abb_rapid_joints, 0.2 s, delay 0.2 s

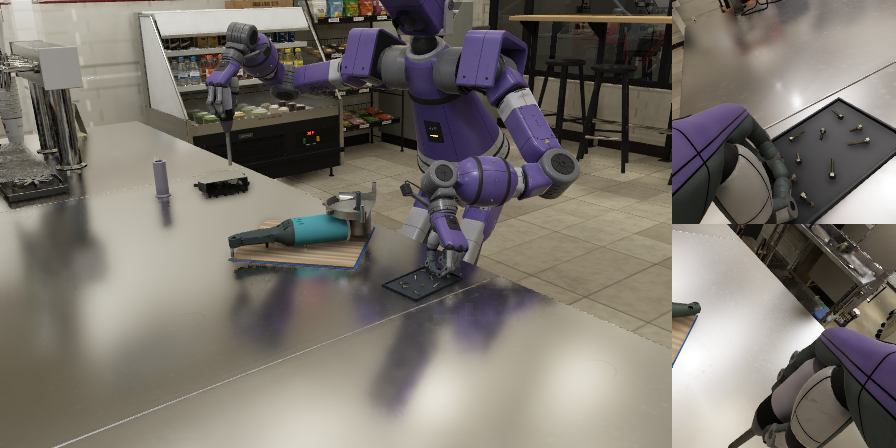R joints 51 75 10 112 77 -88 13, 465 -401 281, 1 -1 -100, 99 12 1, 29, tips 15 24 124, 24 68 126, 6 69 124, -10 44 56. L joints 47 46 -35 113 7 -92 110, 508 297 -2, 28 -13 -95, -40 -92 1, 0, tips 18 -39 106, 19 -52 108, 6 -45 63, -10 -43 56. Torso joints 376. Base. Camera 1572 925 572, -72 -61 -34, -64 77 -2
T_ROB_R: MoveAbsJ [51.0,74.7,9.8,112.3,77.5,-87.9,13.1], vmax, fine, tool0;
T_ROB_R: g_MoveTo 29.1;
T_ROB_R: Set_thumb [15.5,24.1,124.4];
T_ROB_R: Set_index [24.2,67.8,125.7];
T_ROB_R: Set_middle [5.6,68.6,124.3];
T_ROB_R: Set_ring [-9.8,43.6,55.5];
T_ROB_L: MoveAbsJ [47.4,45.6,-35.0,112.8,7.1,-91.8,110.0], vmax, fine, tool0;
T_ROB_L: g_MoveTo 0.0;
T_ROB_L: Set_thumb [17.7,-39.3,105.9];
T_ROB_L: Set_index [19.3,-51.7,107.6];
T_ROB_L: Set_middle [6.3,-45.1,62.7];
T_ROB_L: Set_ring [-9.9,-42.9,56.1];
Set_torso [376.0];
Set_base [0.0,0.0,0.0];

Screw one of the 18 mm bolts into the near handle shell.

T_ROB_R: MoveAbsJ [60.6,70.2,2.5,112.4,78.5,-91.3,8.9], vmax, fine, tool0;
T_ROB_R: g_MoveTo 14.2;
T_ROB_R: Set_thumb [18.1,53.1,114.8];
T_ROB_R: Set_index [21.5,50.4,119.8];
T_ROB_R: Set_middle [6.3,56.8,119.5];
T_ROB_L: MoveAbsJ [47.2,45.6,-35.1,112.5,7.1,-91.6,110.1], vmax, fine, tool0;
T_ROB_L: Set_thumb [19.4,-51.4,98.1];
T_ROB_L: Set_index [21.2,-41.2,99.9];
T_ROB_L: Set_middle [6.3,-45.1,62.6];
T_ROB_L: Set_ring [-9.9,-42.1,56.7];
Set_torso [377.6];
Set_base [-0.1,-0.1,0.0];
